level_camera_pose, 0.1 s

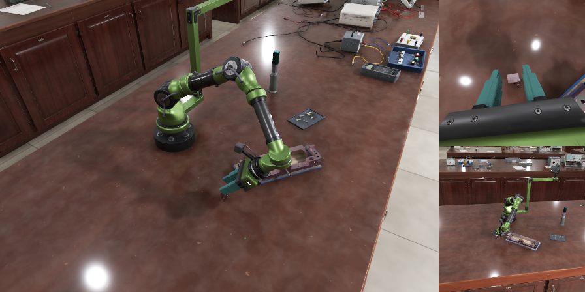R 7 752 718, -71 69 16, 22 0 98, 38. Camera 1572, -1 63 77, 100 2 0
R502688429429569516522500598038

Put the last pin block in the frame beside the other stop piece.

R501687430441580514522500598038
